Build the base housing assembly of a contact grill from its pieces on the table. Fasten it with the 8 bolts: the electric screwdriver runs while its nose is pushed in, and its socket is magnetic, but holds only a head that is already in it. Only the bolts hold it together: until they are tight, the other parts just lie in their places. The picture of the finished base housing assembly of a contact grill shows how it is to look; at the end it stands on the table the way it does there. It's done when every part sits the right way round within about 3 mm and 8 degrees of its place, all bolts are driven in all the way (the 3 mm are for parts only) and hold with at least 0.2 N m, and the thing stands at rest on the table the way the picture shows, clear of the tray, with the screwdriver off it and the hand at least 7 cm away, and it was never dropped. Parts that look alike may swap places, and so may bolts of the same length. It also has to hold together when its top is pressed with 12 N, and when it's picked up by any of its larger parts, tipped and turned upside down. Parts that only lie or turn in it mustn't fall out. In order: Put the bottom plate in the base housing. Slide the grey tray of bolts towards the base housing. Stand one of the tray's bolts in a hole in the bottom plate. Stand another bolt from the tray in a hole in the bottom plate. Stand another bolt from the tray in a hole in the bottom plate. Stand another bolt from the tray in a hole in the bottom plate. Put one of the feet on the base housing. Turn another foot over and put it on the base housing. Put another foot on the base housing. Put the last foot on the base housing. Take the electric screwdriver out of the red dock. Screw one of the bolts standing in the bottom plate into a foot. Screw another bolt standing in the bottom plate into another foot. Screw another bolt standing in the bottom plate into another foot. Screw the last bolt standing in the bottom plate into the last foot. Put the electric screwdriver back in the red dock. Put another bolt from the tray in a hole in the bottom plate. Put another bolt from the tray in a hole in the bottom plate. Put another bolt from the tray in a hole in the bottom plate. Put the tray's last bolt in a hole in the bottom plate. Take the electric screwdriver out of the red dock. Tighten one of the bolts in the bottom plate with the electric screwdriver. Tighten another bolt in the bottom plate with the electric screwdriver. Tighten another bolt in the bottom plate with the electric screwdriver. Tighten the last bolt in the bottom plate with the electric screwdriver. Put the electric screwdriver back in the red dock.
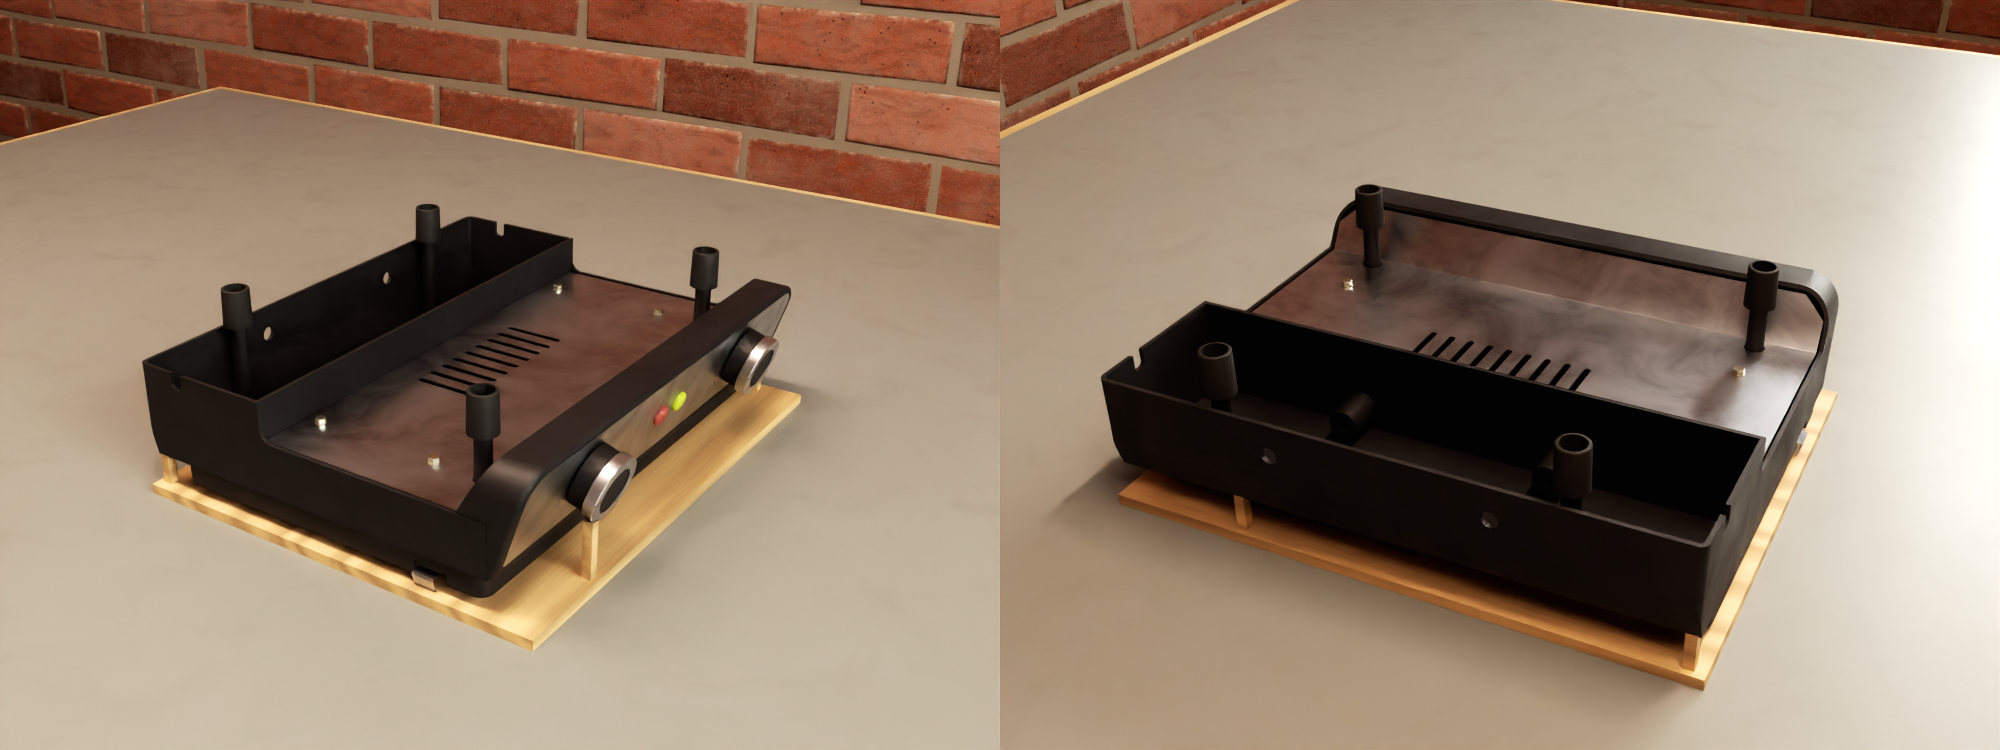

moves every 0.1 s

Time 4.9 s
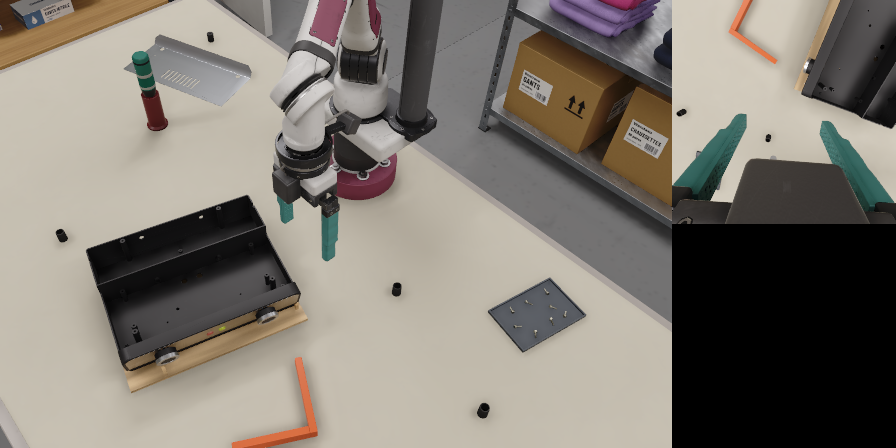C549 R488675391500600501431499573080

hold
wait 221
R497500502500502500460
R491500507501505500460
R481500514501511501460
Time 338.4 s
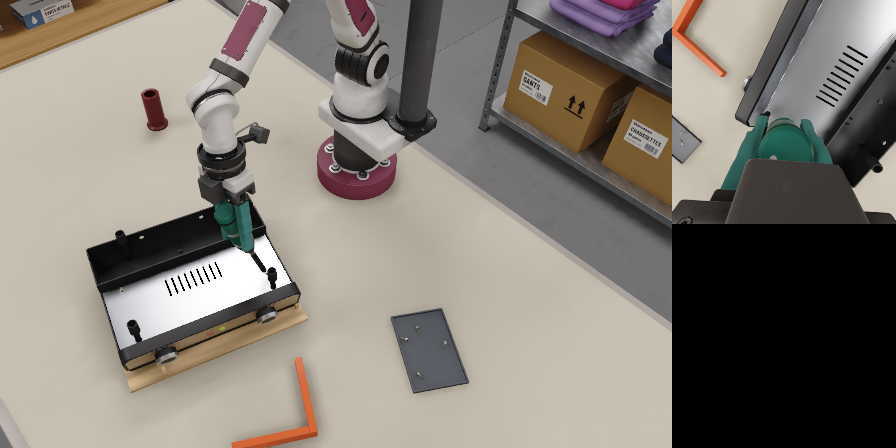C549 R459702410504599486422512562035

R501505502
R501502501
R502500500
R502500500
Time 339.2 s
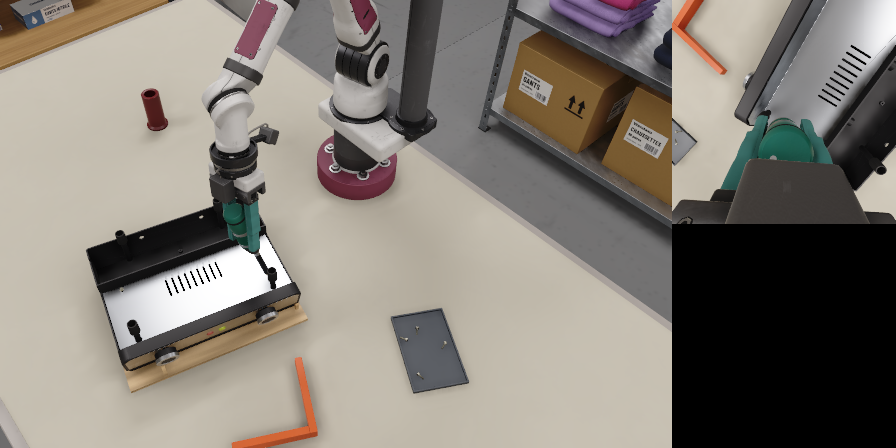C549 R462703411498598482419509558035

R512497505494486511500
R512497504495484509500
R511498504496484509500
R508499502498482506500
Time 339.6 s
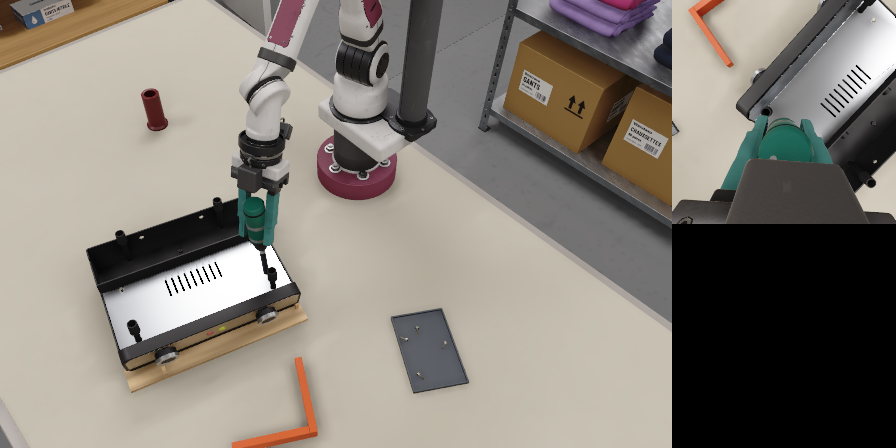C549 R467702413488595472408500539035

R504499501499481502500
R501499500501483499500
R501499500501486499500
R500499500500497500500
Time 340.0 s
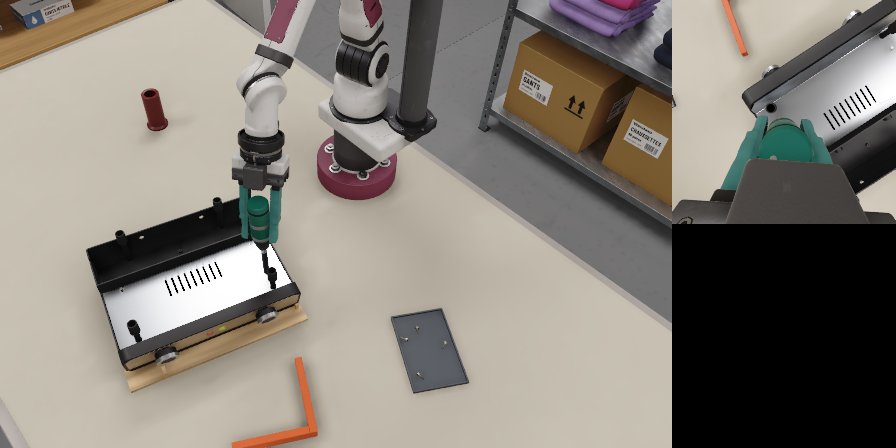C549 R468702413494595469401499516035

R499500500500510500500
R499499500501518500500
R499499501501518500500
R500499501500504500500
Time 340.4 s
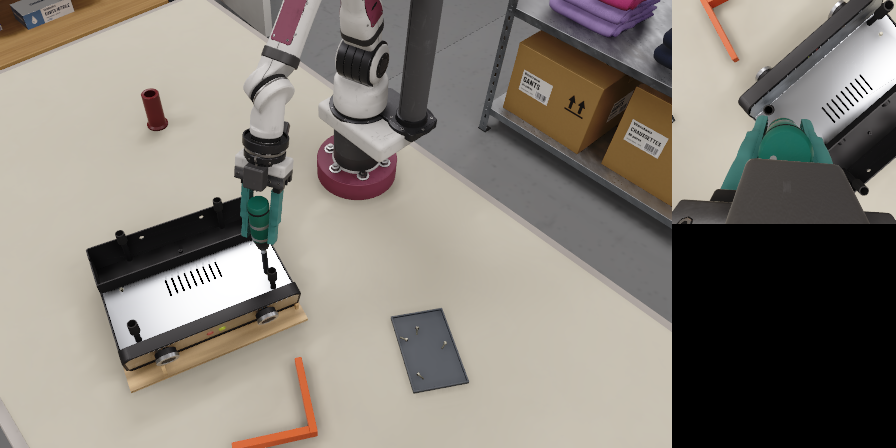C549 R467702413488595471406498534035

R501499500500487500500
R501499500500477500500
R502499500500474500500
R502499500500474500500
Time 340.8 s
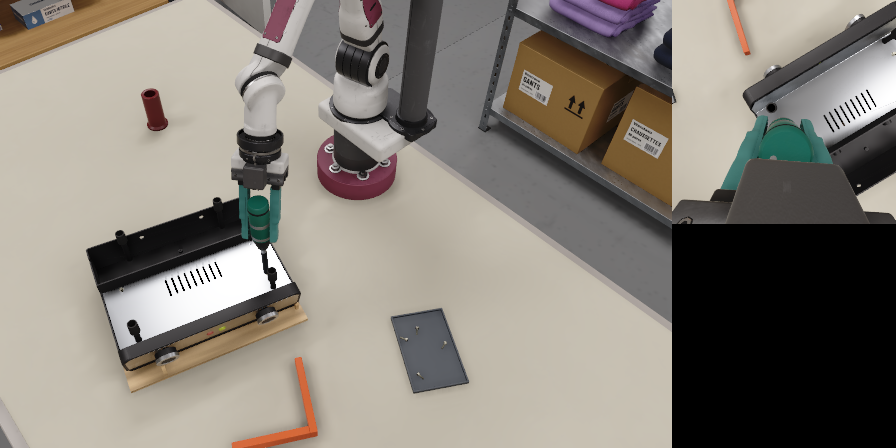C549 R468702413496595468400499509035

R502499500501474500500
R502500500501475500500
R503500500500475500500
R503500501500475500500
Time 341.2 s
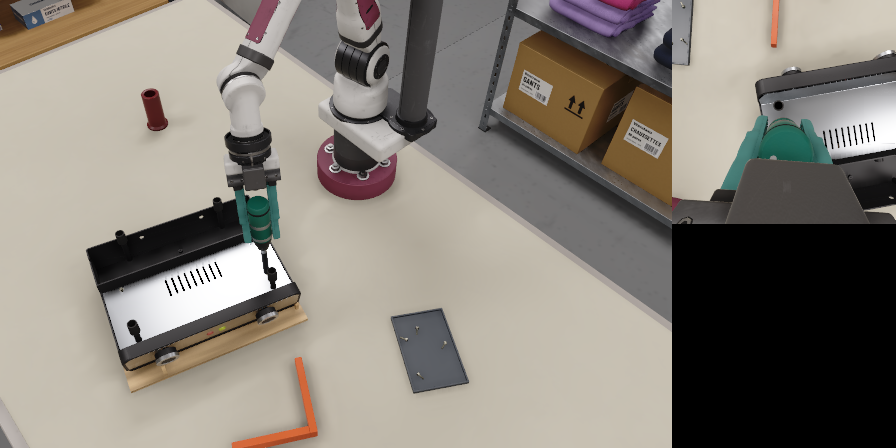C549 R469702413507595469404499473035

R502499501500474500500
R501500501500474500500
R502500502500474500500
R502500502500475500500
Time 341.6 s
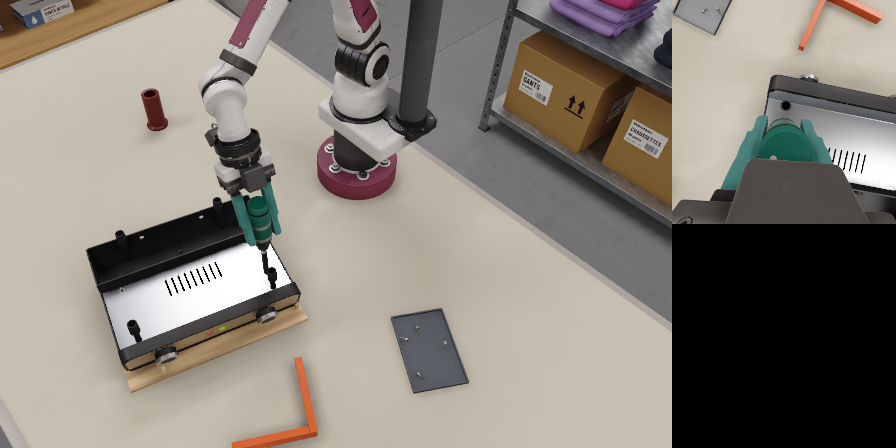C549 R470702414518595474420499440035

R502499502500475500500
R501499502500475500500
R501499502500474500500
R501500502500474500500
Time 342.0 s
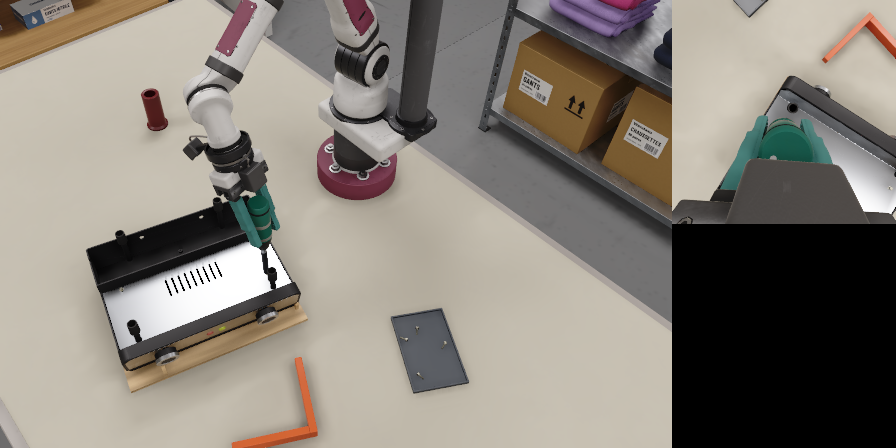C549 R470702415526595481447498416035

R501500502500475501500
R501499502500475501500
R500499502500475500500
R500499502500475500500
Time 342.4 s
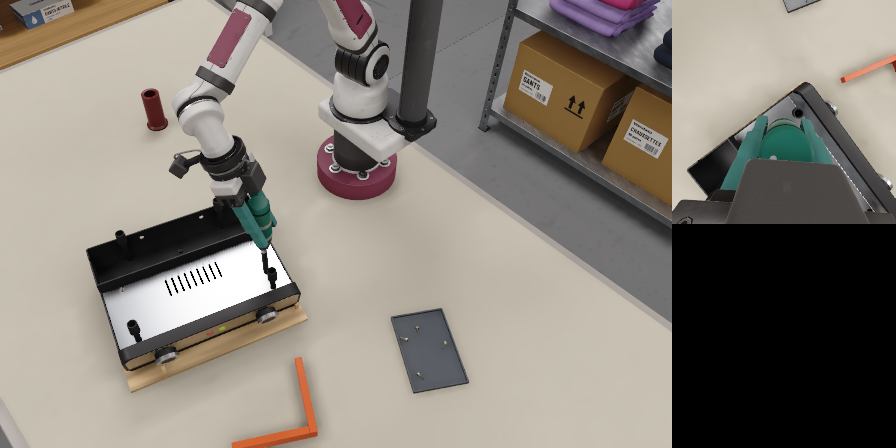C549 R470702416531595492480498402035

R500499502500476500500
R500494501500484500500
R500488501500493500500
R500485500
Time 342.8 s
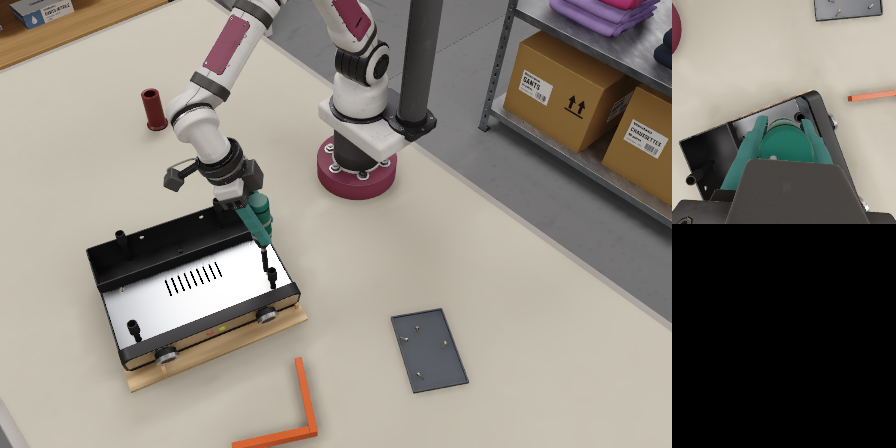C549 R470700417532595499503498400035

R500485500
R500490500
hold
hold
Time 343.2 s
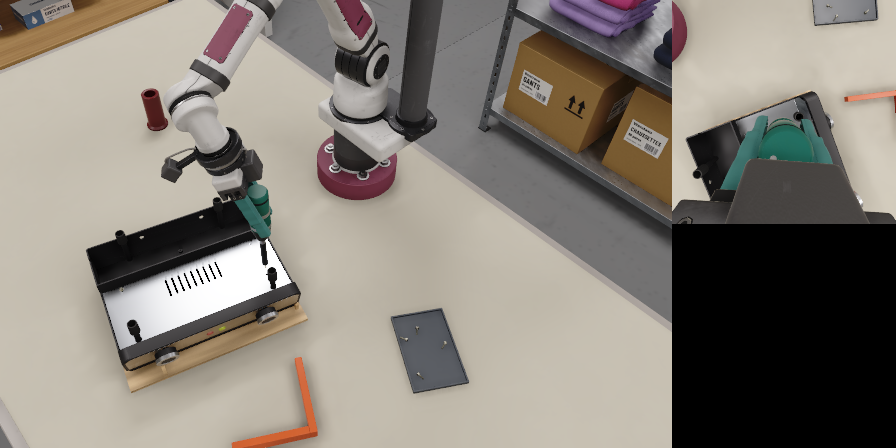C549 R470696417532595499504498400035

hold
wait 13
R500494500
R500487500
R500479499
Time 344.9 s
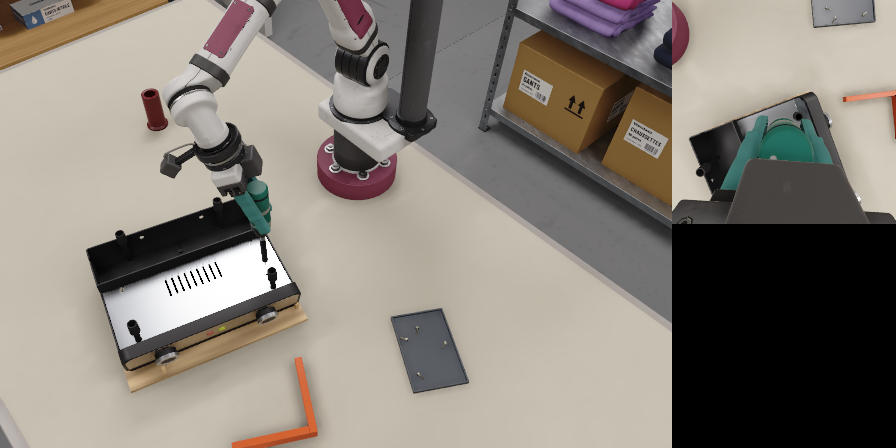C549 R470692417532595499504498400035

R501474497
R505477490
R508485482
R507495482
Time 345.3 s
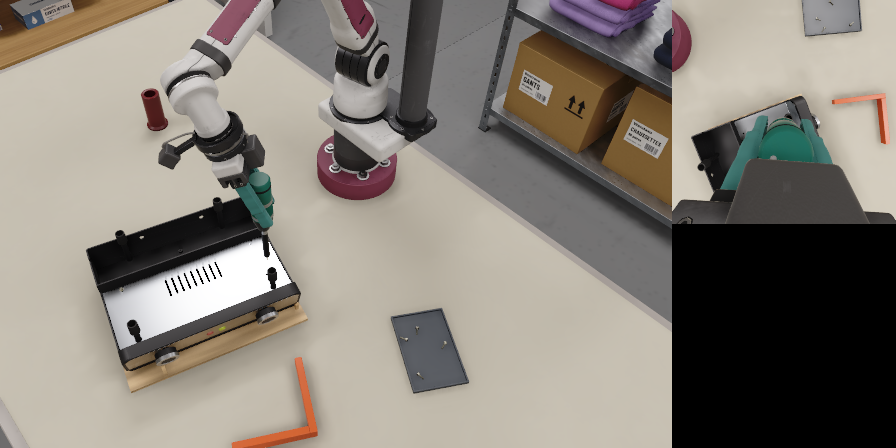C549 R472685412532595500504499400035

R504502488
R502504495
R501502498
hold
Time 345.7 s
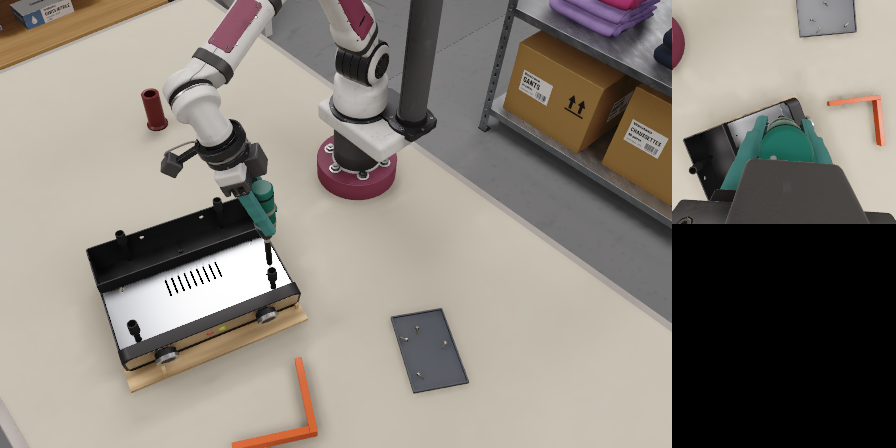C549 R473686410532595499504498400035

hold
hold
hold
hold
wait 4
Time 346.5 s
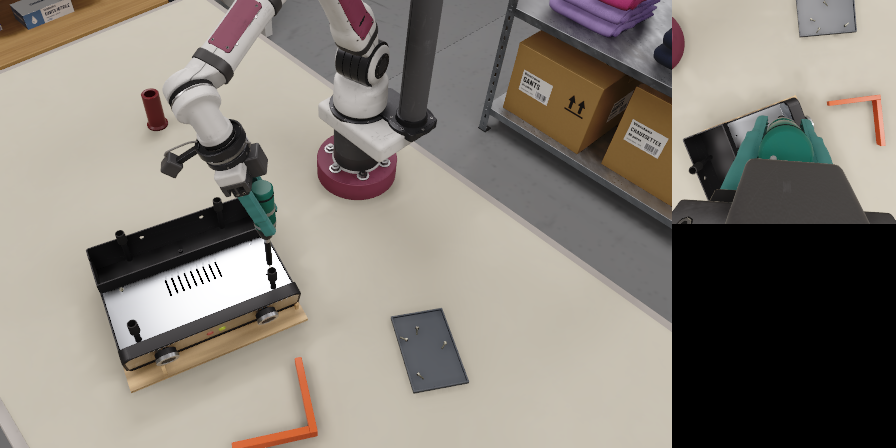C549 R473686410532595499504498400035

hold
hold
hold
R500502500
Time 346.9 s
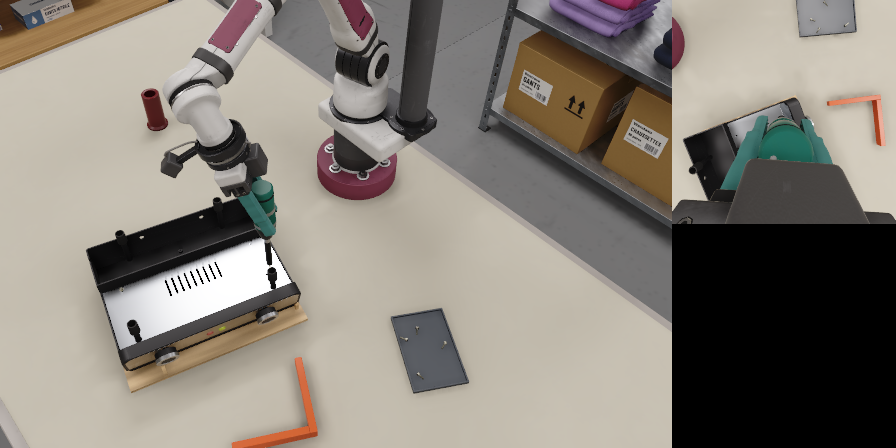C549 R473686410532595499504498400035

R501509500
R502513500
R501513500
R501510499
